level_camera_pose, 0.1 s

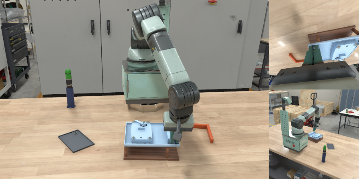R 150 476 769, 0 92 40, -100 0 1, 7. Camera 573, 0 35 94, 100 -1 0
R537619442500592540400500501007

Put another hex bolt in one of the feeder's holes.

R537620442500592540400500501005
